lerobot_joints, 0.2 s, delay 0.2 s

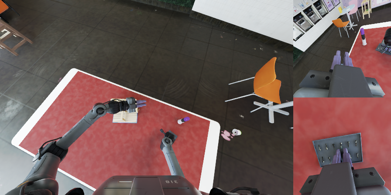R joints -21 -11 -5 73 38 -54 99, 175 -212 18, -13 -16 -98, -79 61 0, 10. L joints 15 39 -42 105 -38 2 -7, 433 19 385, 26 -89 -37, -82 0 -57, 14. Torso joints 702. Base. Head 0 69. Camera 216 0 1049, 36 0 -93, 0 -100 0
{"right_j1.pos": -21.0, "right_j2.pos": -10.5, "right_j3.pos": -4.9, "right_j4.pos": 72.5, "right_j5.pos": 37.7, "right_j6.pos": -54.4, "right_j7.pos": 98.8, "right_grip.pos": 11, "left_j1.pos": 14.6, "left_j2.pos": 39.3, "left_j3.pos": -41.7, "left_j4.pos": 105.0, "left_j5.pos": -37.7, "left_j6.pos": 1.6, "left_j7.pos": -6.6, "left_grip.pos": 15, "t1.pos": 702.1, "forward.pos": 0.0, "left.pos": 0.0, "turn_left.pos": 0.0, "pan.pos": -0.1, "tilt.pos": 68.7}

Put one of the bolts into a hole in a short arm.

{"right_j1.pos": -20.7, "right_j2.pos": -10.5, "right_j3.pos": -5.1, "right_j4.pos": 71.7, "right_j5.pos": 38.1, "right_j6.pos": -54.0, "right_j7.pos": 98.9, "right_grip.pos": 7, "left_j1.pos": 14.6, "left_j2.pos": 39.4, "left_j3.pos": -41.7, "left_j4.pos": 105.0, "left_j5.pos": -37.8, "left_j6.pos": 1.6, "left_j7.pos": -6.5, "left_grip.pos": 26, "t1.pos": 701.8, "forward.pos": 0.1, "left.pos": 0.0, "turn_left.pos": 0.0, "pan.pos": 0.0, "tilt.pos": 68.7}
